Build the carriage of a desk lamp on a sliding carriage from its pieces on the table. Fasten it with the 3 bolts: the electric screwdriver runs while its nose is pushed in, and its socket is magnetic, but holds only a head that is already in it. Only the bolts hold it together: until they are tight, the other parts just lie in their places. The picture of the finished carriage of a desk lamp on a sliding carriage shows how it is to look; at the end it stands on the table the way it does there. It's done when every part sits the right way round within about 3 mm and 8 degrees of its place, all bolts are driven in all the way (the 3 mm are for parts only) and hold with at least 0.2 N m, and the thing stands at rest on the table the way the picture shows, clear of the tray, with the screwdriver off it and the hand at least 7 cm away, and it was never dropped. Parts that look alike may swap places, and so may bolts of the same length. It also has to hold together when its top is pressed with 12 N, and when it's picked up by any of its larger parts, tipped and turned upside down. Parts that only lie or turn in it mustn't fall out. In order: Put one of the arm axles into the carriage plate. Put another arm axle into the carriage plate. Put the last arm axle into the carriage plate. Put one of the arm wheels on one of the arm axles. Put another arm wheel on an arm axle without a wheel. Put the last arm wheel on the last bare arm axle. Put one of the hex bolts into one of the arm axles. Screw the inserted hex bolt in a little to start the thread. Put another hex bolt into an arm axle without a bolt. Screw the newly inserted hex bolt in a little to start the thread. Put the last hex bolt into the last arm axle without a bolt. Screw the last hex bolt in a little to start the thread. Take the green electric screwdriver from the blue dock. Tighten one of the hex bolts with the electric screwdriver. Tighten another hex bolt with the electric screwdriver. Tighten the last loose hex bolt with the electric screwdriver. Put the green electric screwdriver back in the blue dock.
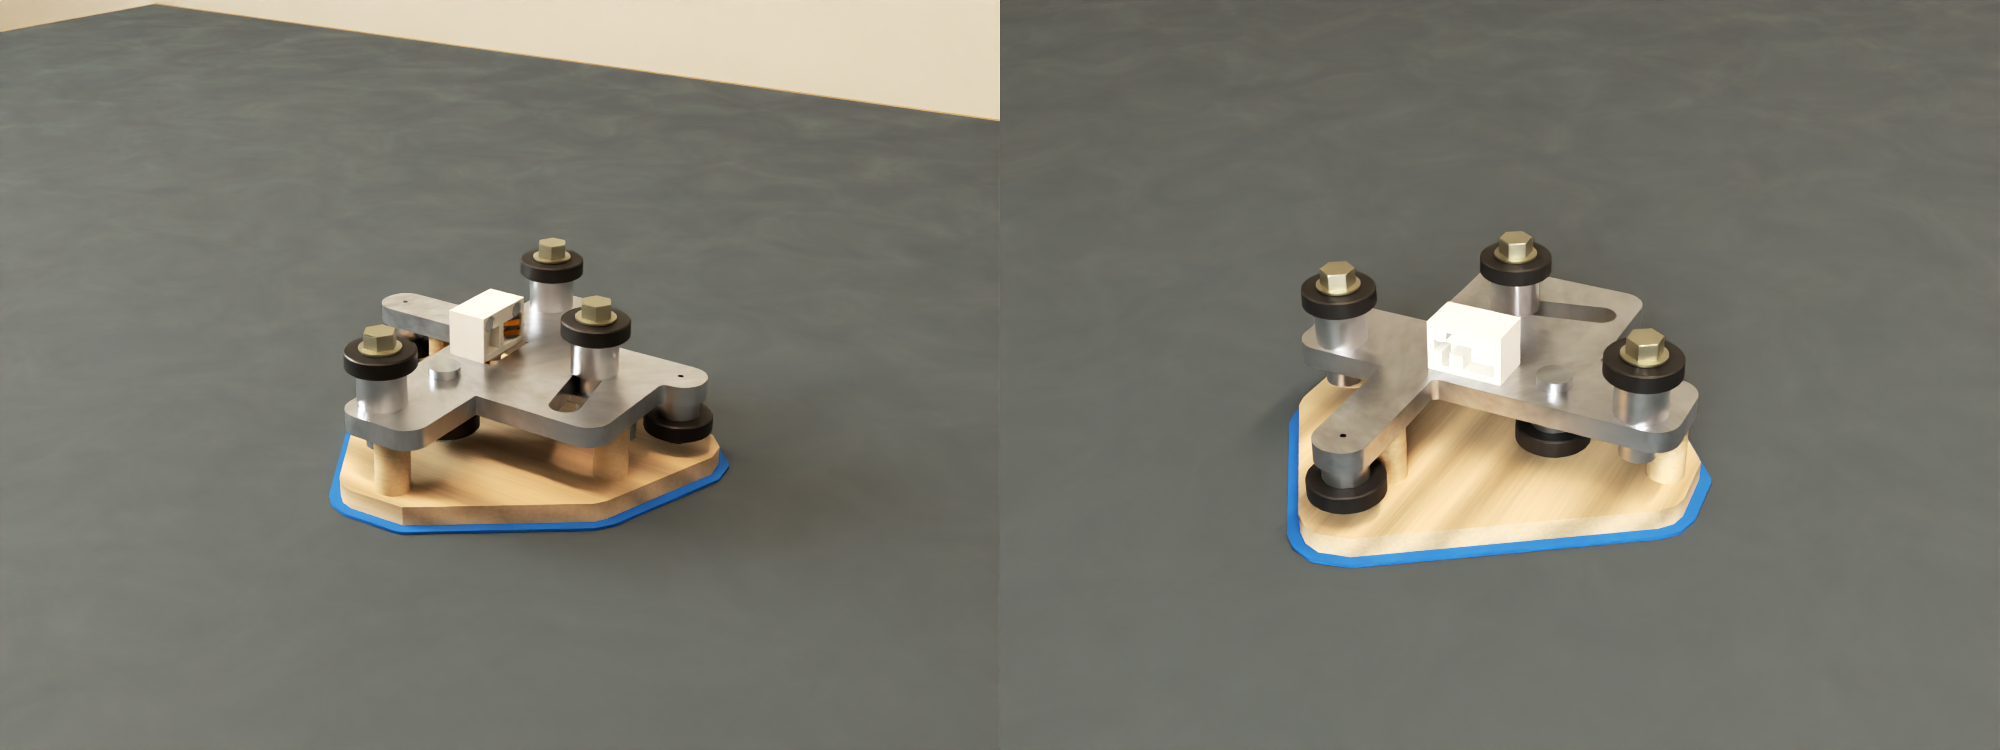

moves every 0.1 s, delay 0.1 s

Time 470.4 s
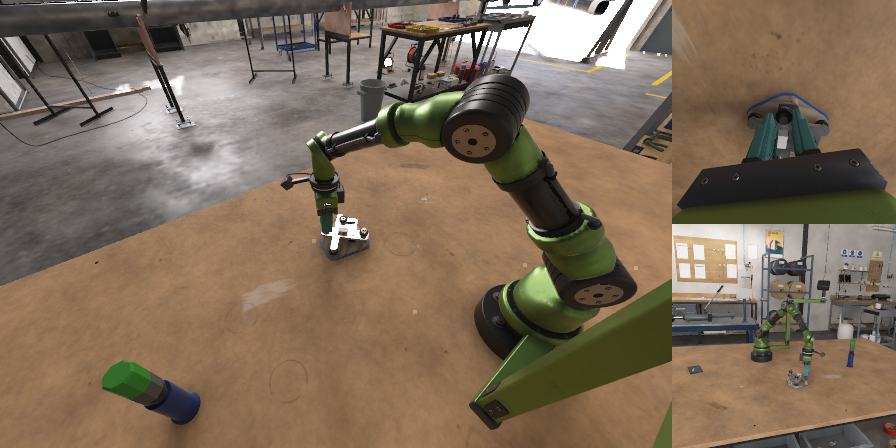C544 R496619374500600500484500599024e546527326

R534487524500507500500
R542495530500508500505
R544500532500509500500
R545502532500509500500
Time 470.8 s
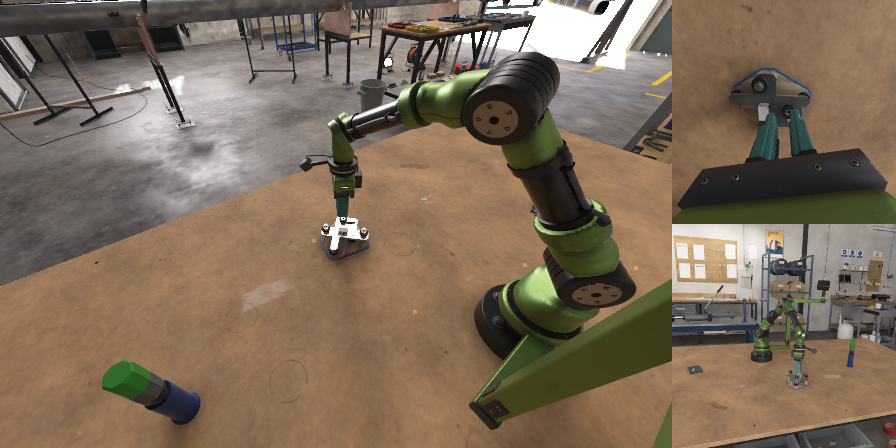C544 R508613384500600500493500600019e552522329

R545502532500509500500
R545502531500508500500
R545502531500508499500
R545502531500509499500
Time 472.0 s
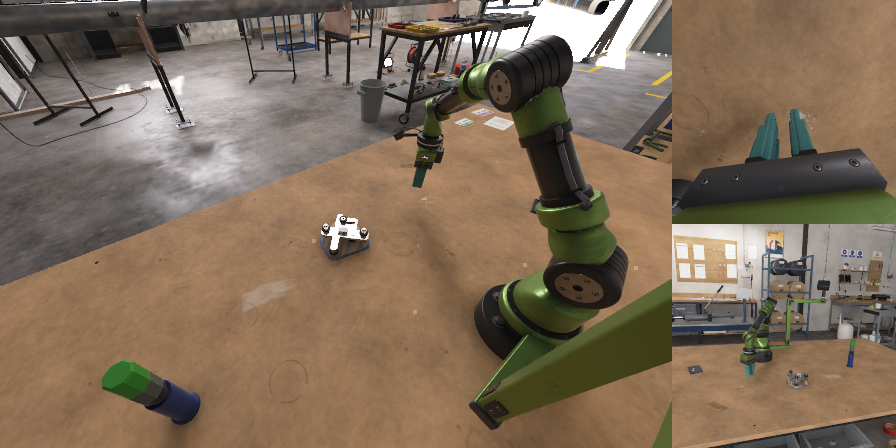C544 R569616420500600500532500595019e568522351

R554502510500510500500
R554502506500510500500
R554503502500509500500
R554503498500509500500
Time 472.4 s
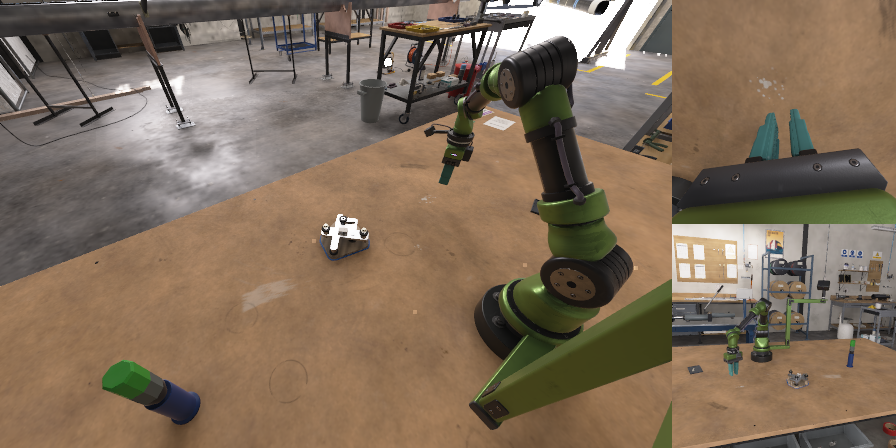C544 R592617425500600500546501589019e575523358

R554502496500509500500
R555501494500509499500
R555502492500509499500
R553502490500508500500
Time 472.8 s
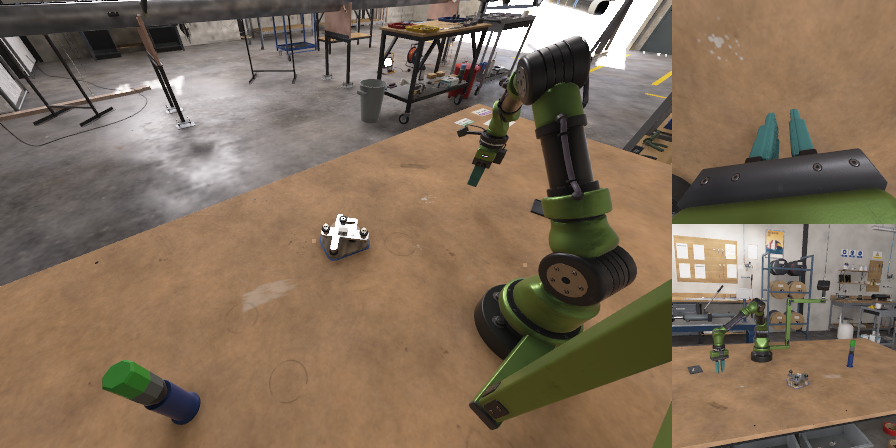C544 R616618423500600500557501582019e584524362

R552502489501508500500
R552502488501509500500
R553502487500509500500
R554502488500508500500
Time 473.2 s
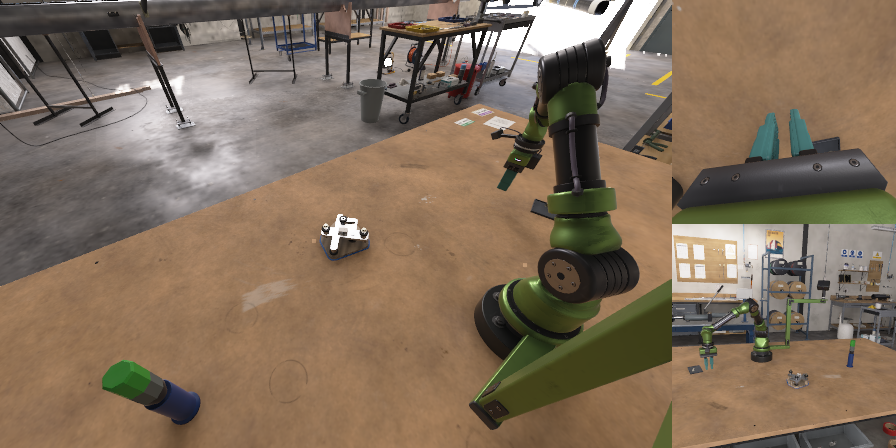C544 R638619419499600500567500574019e594525366

R554502488500508499500
R552502488500509499500
R551502488500509500500
R542503490500506500500
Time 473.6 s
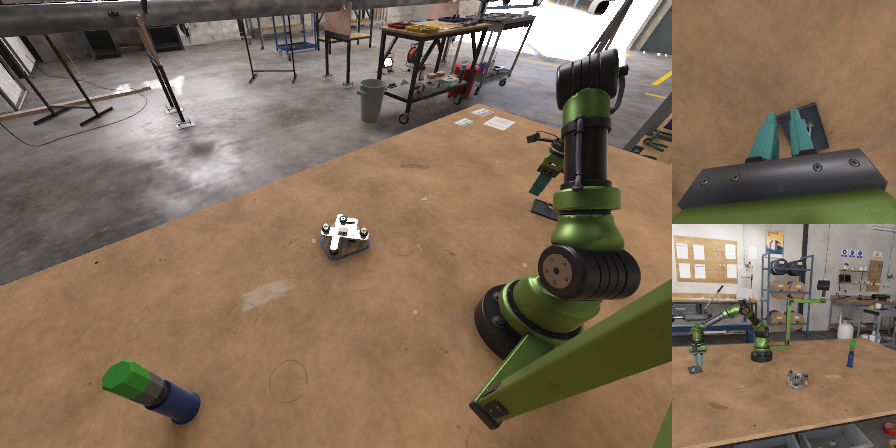C544 R662619414500600500576500565019e607529370

R529504493500504499500
R515503497
R506501499500501500500
hold
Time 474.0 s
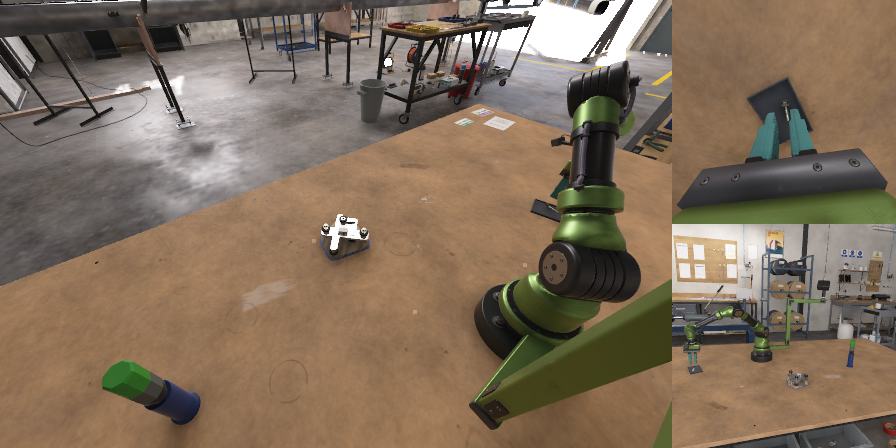C544 R675621411500600500580500559019e615533372

hold
hold
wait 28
R499501501
R498508504500501500500
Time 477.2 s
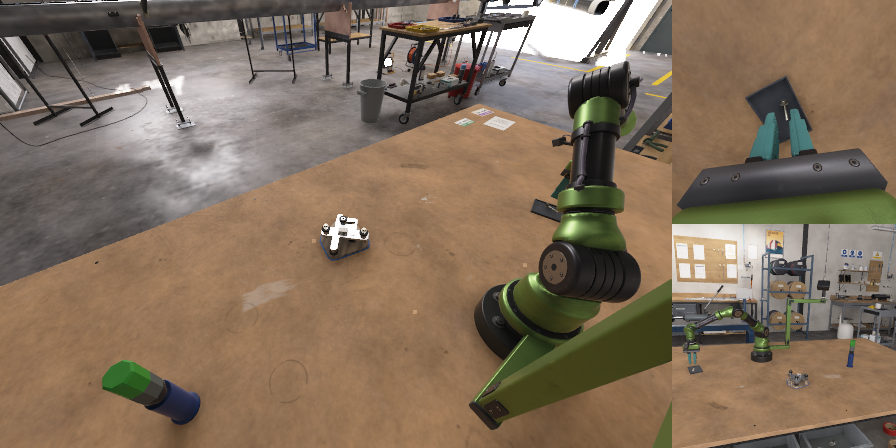C544 R675621411500600500581500559019e615533372

R496515507500503500500
R495519507500503500500
R496519506500502500500
R498515504
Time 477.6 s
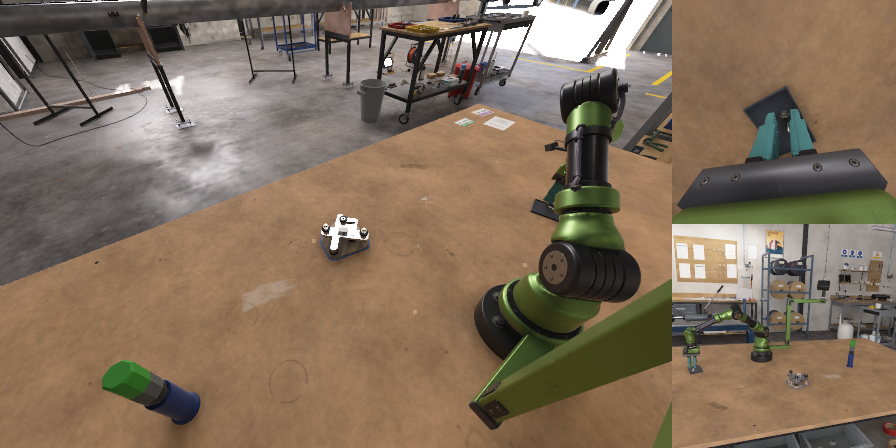C544 R674627413499600500583501556019e615536374

R499510502
R500507500
R500506500
hold
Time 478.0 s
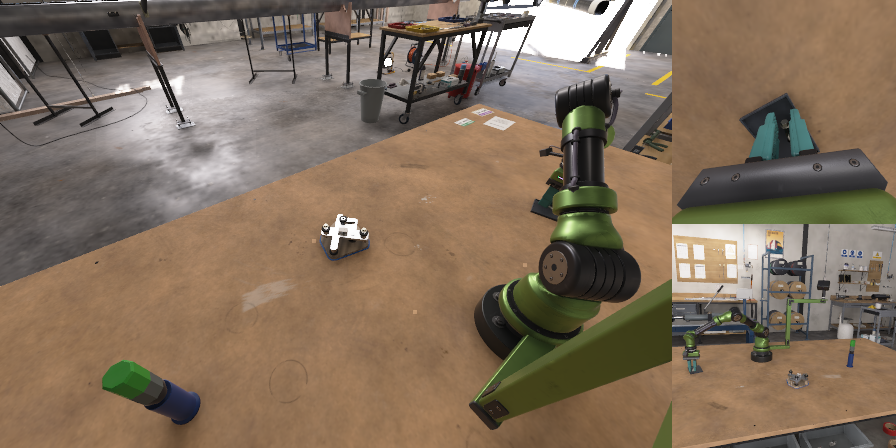C544 R673632414499600500583501556019e615539376

R500501500500501500500
R500500500500501500493
hold
hold
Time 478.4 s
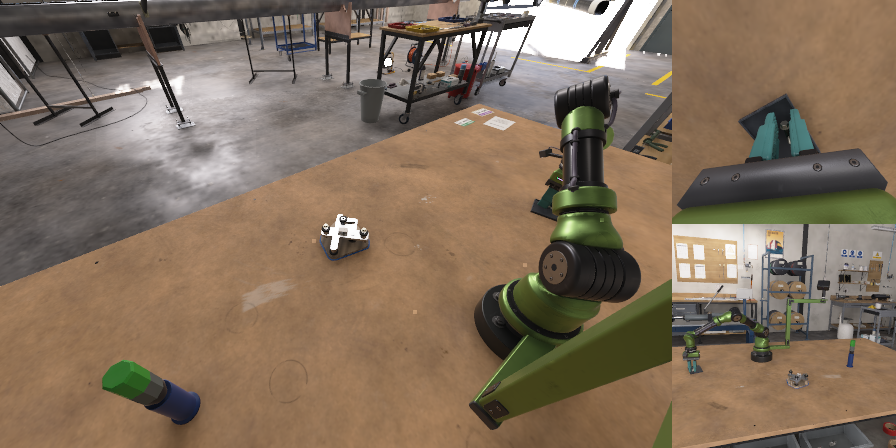C544 R673632414499600500583501555019e615539376

R500500500500500500494
hold
hold
R500500500500500500495
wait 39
R499496500
R498485500501499500500
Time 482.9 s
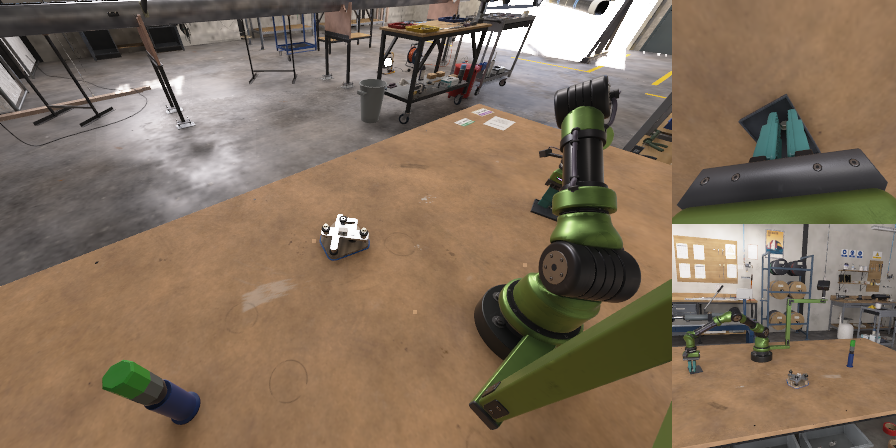C544 R673632414499600500583501555013e615539376

R491476500502497501500
R475472500504494503500
R460475499506491505500
R450484499507489506500
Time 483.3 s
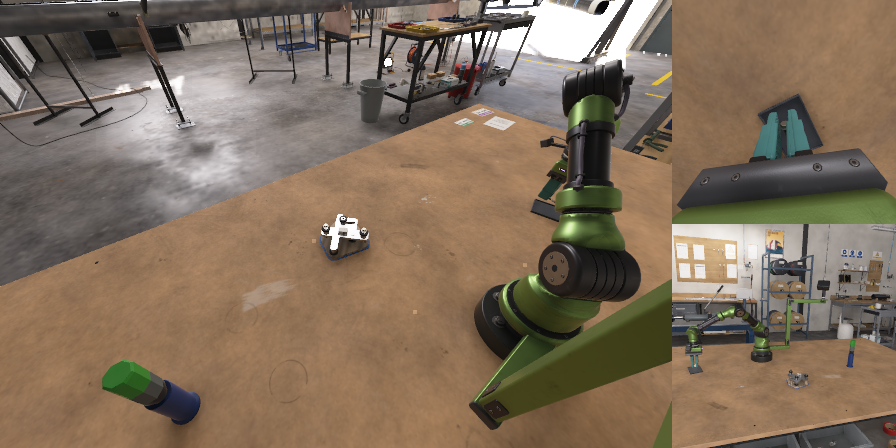C544 R666622414497600505580500560013e612532372

R446491498507488507500
R445493498508487508500
R445493498508487509500
R445494498507487509500
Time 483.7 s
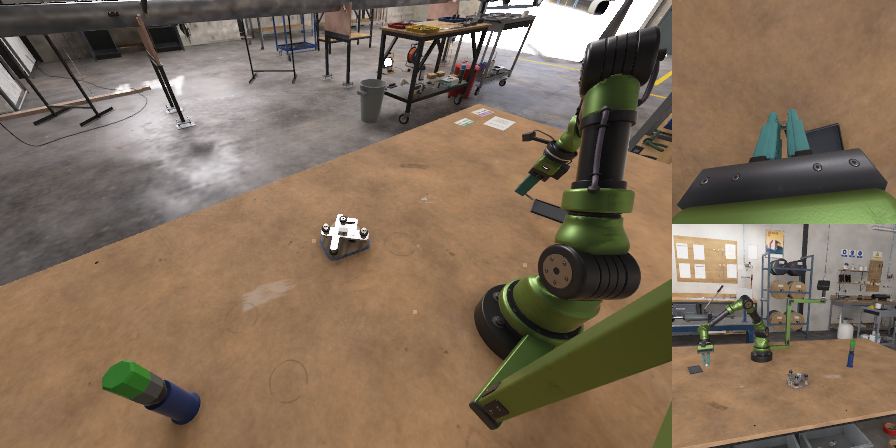C544 R643618413485598515567500574013e605520361

R445494498506487509500
R445494498506487509500
R445495497506487510500
R445495496506487511500
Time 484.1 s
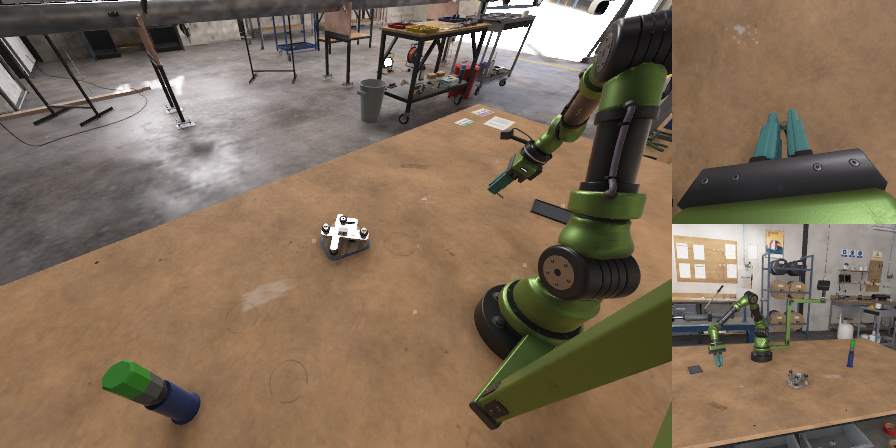C544 R622615412471594519554500584013e601514352

R444495497505486511500
R444494497505486511500
R444494497504486512500
R444494497504486512500
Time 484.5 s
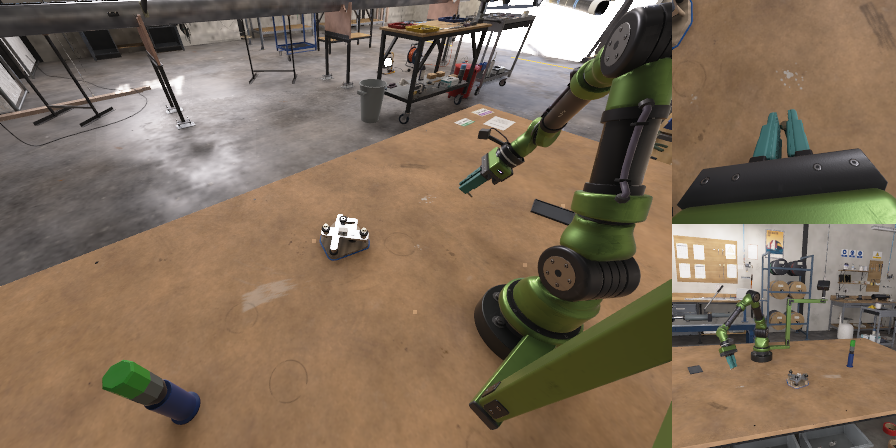C544 R595613410450585518533500594013e600511348

R444495497503486512500
R445495498502486513500
R445495498502486513500
R444494498502486513500
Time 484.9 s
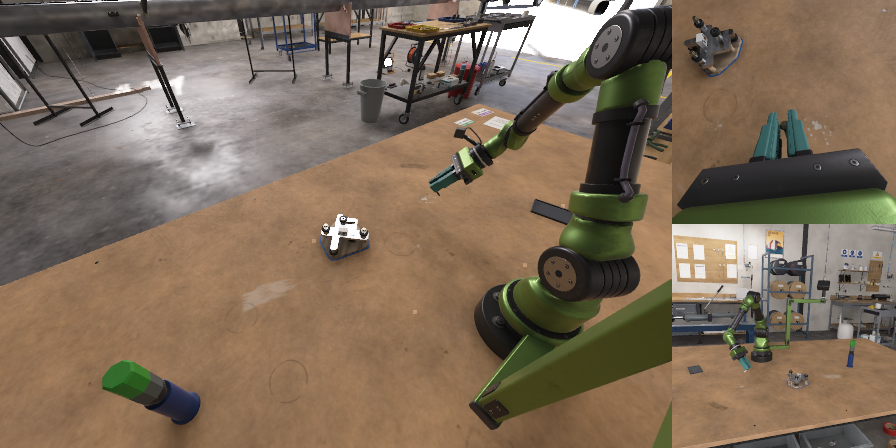C544 R571611409433574508513501599013e597512350

R444494498501486513500
R445495499500486512500
R446495500499486512500
R446495499498486513500
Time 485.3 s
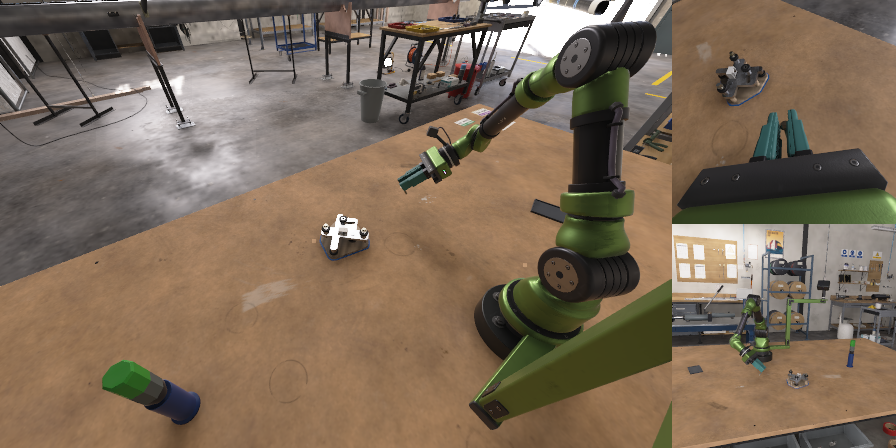C544 R547608408420560493491500600013e594517357

R446496500498486513500
R447496501498486512500
R448496501497487512500
R449498502496487512500
